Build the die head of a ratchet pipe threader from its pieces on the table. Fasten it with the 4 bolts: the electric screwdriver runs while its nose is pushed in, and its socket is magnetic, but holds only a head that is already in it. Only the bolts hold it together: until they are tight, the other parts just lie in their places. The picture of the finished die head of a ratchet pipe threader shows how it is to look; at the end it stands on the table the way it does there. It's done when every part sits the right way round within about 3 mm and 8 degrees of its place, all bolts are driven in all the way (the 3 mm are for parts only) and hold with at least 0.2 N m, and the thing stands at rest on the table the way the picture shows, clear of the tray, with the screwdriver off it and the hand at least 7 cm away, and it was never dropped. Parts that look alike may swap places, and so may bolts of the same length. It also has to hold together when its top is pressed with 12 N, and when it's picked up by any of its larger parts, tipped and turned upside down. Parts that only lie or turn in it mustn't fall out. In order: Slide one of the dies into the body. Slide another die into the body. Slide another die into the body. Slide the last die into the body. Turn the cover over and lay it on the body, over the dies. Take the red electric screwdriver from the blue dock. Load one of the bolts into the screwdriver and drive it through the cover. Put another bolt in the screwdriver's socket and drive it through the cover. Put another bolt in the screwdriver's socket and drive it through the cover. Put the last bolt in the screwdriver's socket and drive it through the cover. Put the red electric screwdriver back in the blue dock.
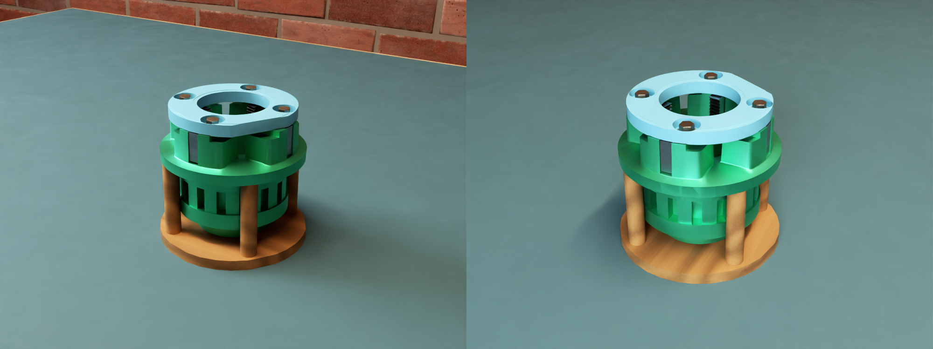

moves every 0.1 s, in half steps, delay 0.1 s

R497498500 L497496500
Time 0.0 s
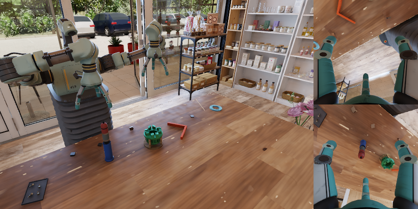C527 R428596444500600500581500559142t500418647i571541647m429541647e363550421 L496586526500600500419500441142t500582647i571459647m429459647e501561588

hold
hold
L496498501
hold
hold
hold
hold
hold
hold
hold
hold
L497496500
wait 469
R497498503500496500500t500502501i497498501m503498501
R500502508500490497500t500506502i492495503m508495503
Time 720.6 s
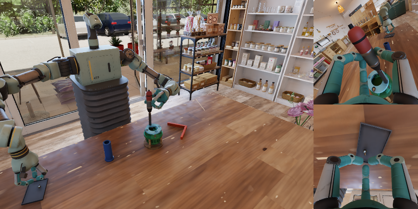C527 R368664391506600504400506500013t500485632i513507633m487507632e321578438 L492614474444502417417499556020t500529647i506489639m496489639e519631591

hold
hold
hold
hold
hold
hold
hold
hold
hold
hold
hold
hold
hold
hold
hold
Li488514490
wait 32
Lm509513492
hold
hold
hold
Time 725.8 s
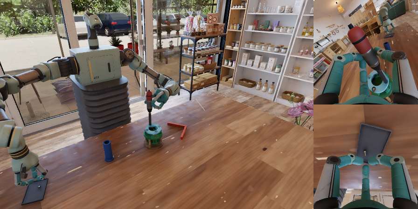C527 R368664391506600504400506500013t500485632i513507633m487507632e321578438 L492614474444502417417499556021t500529647i506489639m496489639e519631591

hold
hold
hold
hold
hold
hold
hold
hold
hold
hold
hold
hold
hold
hold
Li487514489
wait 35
Lt500472487
hold
hold
hold
hold
hold
hold
hold
hold
hold
hold
hold
hold
hold
hold
hold
Li487514488
hold
hold
hold
hold
R500498503
R501500504
R501504504500498500500
R501508504 Lm509512492
R501510504499498501500
R501510504499498501500
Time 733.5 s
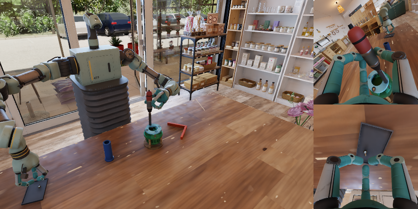C527 R368665391506600504400506500013t500485632i513507633m487507632e321579438 L492614474444502417417499556021t500529647i506489639m496489639e519631591

R500510506
R500510506
R500510506500498500500
R501510504
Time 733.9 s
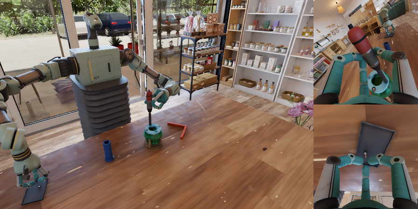C527 R368667392505600504400505499013t500485632i513507633m487507632e322580438 L492614474444502417417499556021t500529647i506489639m496488639e519631591

R501510504 Li486515488
R501510504500498500500
R500510506
R500510506
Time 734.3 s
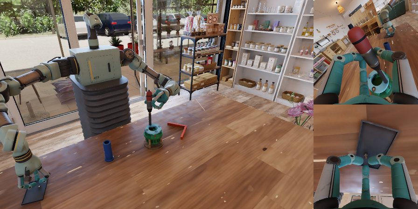C527 R368670392505600504400505498013t500485632i513507633m487507632e322581438 L492614474444502417417499556021t500529647i506489639m496488639e519631591

R500510506
R500508503
R500508500
R500508500
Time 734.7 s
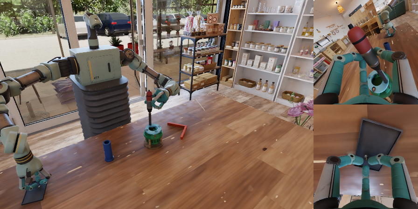C527 R368672393505600504400505497013t500485632i513507633m487507632e322582438 L492614474444502417417499556021t500529647i506489639m496488639e519631591

R501510501
R501510501
R501508501
R500504503
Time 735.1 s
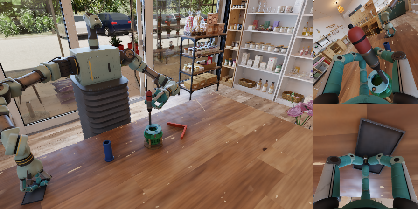C527 R368675393505600504400505497013t500485632i513507633m487507632e323583437 L492614474444502417417499556021t500529647i506489639m496488639e519631591

R500496503 L500498503500500500500
hold
Ri501501501
Ri501501501
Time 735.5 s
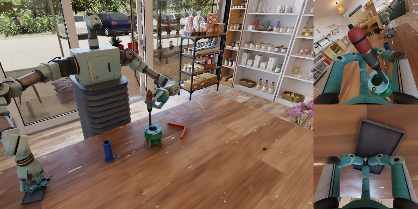C527 R368675392505600504400505497013t500485632i512507632m488507632e323583437 L492614474444502417417499556021t500529647i506489639m496488639e519631591

Ri502501501
hold
Rt500503500i498499501m502499500
Rt500505500i496498500m504498500
hold
Rt500504500i496497500m504498500
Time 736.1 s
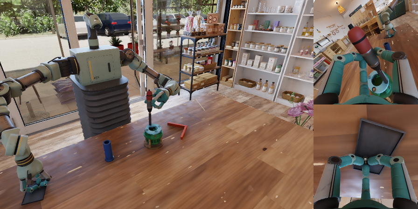C527 R368675392505600504400505497009t500488632i511507633m489506632e323583437 L492614474444502417417499556021t500529647i506489639m496488639e519631591

Rt500504500i496497500m504498500
Rt500502500i498499500m504498500
Rt500499500i501500500m504497500
Rt500503497i495497496m504498496
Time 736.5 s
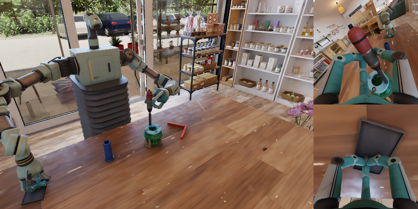C527 R368674392505600504400505497001t500491633i508505633m493504633e323583437 L492614474444502417417499556021t500529647i506489639m496488639e519631591

Rt500504497m503498496
Rm503498497
Rt500504498i494496496m504498497
R500498503t500505498m505497497
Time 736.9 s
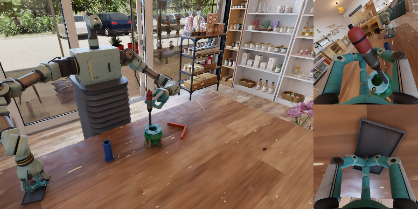C527 R368675392505600504400505497000t500491632i508505632m494503632e323583437 L492614474444502417417499556021t500529647i506489639m496488639e519631591

Rt500505497i493495495m505497496
Rt500505497i492495494m506496495
Rt500506496i491494493
Rm507496494
Rt500507496i490493492m508495494
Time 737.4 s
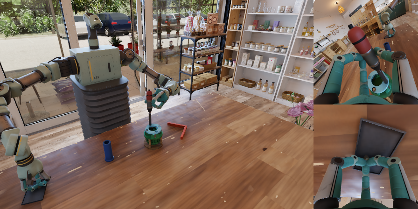C527 R368675393505600504400505497000t500492632i507505632m495503631e323583437 L492614474444502417417499556021t500529647i506489639m496488639e519631591

Rt500507495m509495493
Rt500508495i489493491e496522504
Ri488492490m510494492
Rt500509494
Rm511494491
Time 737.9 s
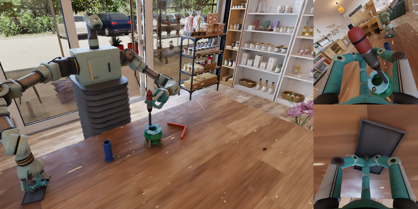C527 R368675393505600504400506497000t500492632i507505632m495503631e322585438 L492614474444502417417499556021t500529647i506489639m496488639e519631591

hold
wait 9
R500496503m511495491
R499494501
R499486501
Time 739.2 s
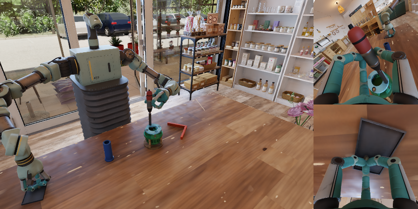C527 R368675393505600504400505497000t500492632i507505632m495503631e322586438 L492614474444502417417499556021t500529647i506489639m496488639e519631591

R499478501
R500466503499498499500 Li486515487
R501454504
R511444511500494497500
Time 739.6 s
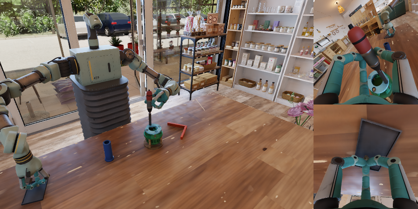C527 R368671393506600504400506496000t500492632i507505632m495504631e321584439 L492614474444502417417499556021t500529647i506489639m496488639e519631591

R523438520503488491500
R541440532505480486500
R559444543508472477500
R571450553510464473500
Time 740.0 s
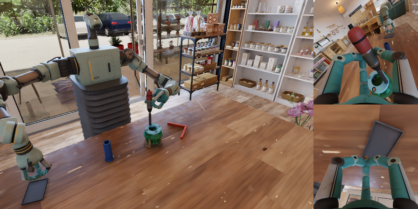C527 R373660396511599506401512488000t500492632i507505632m495504631e318580440 L492614474444502417417499556021t500529647i506489639m496488639e519631591

R577456558508460469500
R581458560507460467500t500508495
R583460561505460463500
R584462563504460462500 L500500503
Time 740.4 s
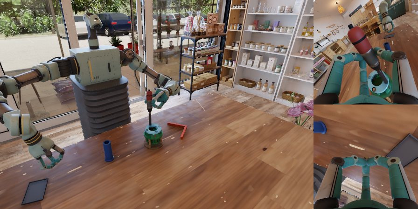C527 R388653407527595516411531466000t500492632i507505633m495504631e317579440 L492614474444502417417499556021t500529647i506489639m496488639e519631591

R586468564502460460500 L500498503
R587472565501460459500 L500496503
R589476567498460456500 L500492503
R590478568497462455500i488491489 L499486501m510512492
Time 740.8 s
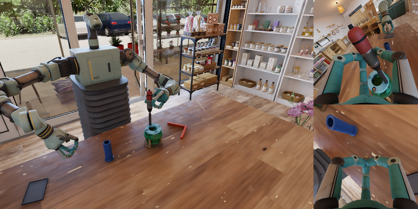C527 R404647419545586526433551446000t500492632i507505633m495504631e319582440 L492613474444502417417499556021t500529647i506489639m495488639e519631591

R589478567494464455500e524524493 L499476501
R590478565492466453500 L497464500
R590478565491468452500m512495491 L494456500
R590486565489470451500 L484454493500504500500
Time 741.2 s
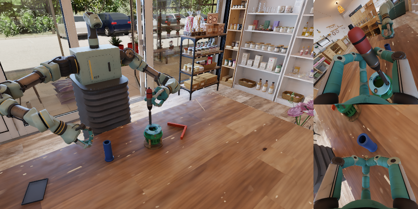C527 R422643431560572535465564431000t500492632i507505633m495504631e322586438 L492609474444502417417499556021t500529647i506488639m495488639e520629590

R590490565488470449500 L471452483500506500500
R591496564485472449500 L454456472500510500500
R590502565485476449500e549566498 L443460464500512500500
R590504565485478449500 L434462461500514500500
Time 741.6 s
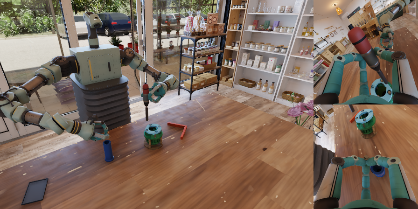C527 R439641442572554543499563423000t500492632i508505633m495504631e329595438 L486602470441502420420499559021t500529647i506488639m495488639e523625585

R589506567484480451500 L433464460500514500500
R584506563485484455500 L436464463500512500500
R574510558488490463500 L440470467500512500500
R560510544493494476500 L450480474500510500500
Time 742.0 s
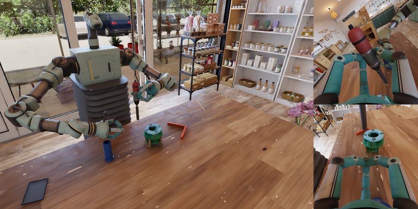C527 R455643454580535549526552419000t500492632i508505633m495504631e338609439 L474596463434502425425499566021t500529647i506488639m495488639e523623572

R544508535496496487500m512496490 L462490482
R531504522497498494500 L479500490500504500500
R520504517 L489504497
R513500510 L496504501
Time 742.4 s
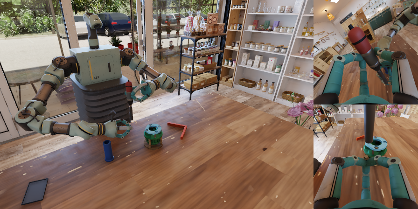C527 R464644460582530550533547418000t500492632i508505633m495504631e346616441 L468595459431502428428499569021t500529647i506488639m495488639e522623564

hold
hold
hold
Lm511512492
hold
L500496503
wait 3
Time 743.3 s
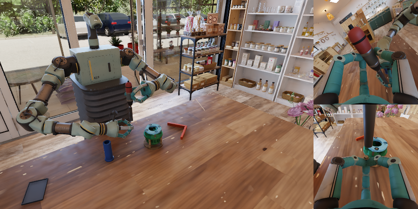C527 R465645461582530550532547418000t500492632i508505633m495504631e347617441 L468596459431502428428499569021t500529647i506488639m495488639e521623564

hold
hold
hold
hold
hold
Lm511511492
hold
hold
Lt500473488
hold
hold
hold
hold
hold
hold
hold
Rt500507495
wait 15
Rm512497490
Rt501507496
hold
Rm510493491
hold
hold
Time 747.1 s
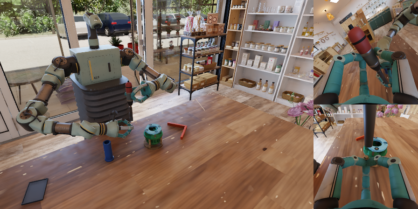C527 R465645461582530550532547418000t500492632i508505633m495504631e347617441 L468596459431502428428499569021t500529647i506488639m495488639e521623564

Rt501507495i487491488
Rt501507495
Rt501507495
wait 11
Rt501507496
Rt501507496
Rt501507496
Rt501507496
Rt501507496 Li486516486
Rt501507496
Rt501507496
Rt501507496
Rt501507496
Rt501507496
Rt501507496i487492488
Rt501507496
Rt501507496
Rt501507496
Rt501507496
Rt501507496
Rt501507496
Rt501507496
Rt501507496
Rt501507496
Rt501507496
Rt501507496
Rt501507496
Rt501507496 Lm511510493
Rt501507496
Rt501507496i486492488
Rt501507496 Lm511510492
Rt501507496
Rt501507496
Rt501507496
Rt501507496
Rt501507496 L499498501
Rt501507496 L497502503
Rt501507496 L493508504
